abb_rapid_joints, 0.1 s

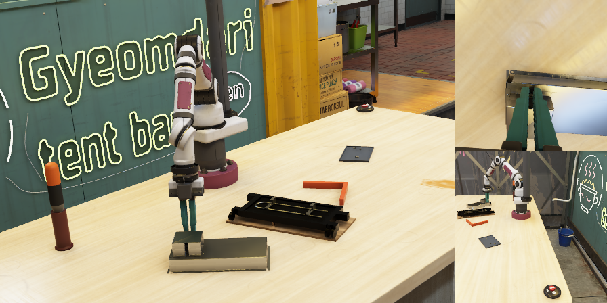R joints 47 49 84 -11 45 -13, 344 -367 51, 9 -9 -99, 72 69 0, 6. Camera 1545 -1274 748, -72 63 -31, 67 74 -7
MoveAbsJ [47.0,49.4,83.9,-11.4,45.4,-12.9], vmax, fine, tool0;
g_MoveTo 6.2;

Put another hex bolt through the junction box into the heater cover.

MoveAbsJ [46.9,50.4,82.0,-12.6,48.2,-13.4], vmax, fine, tool0;
g_MoveTo 3.9;
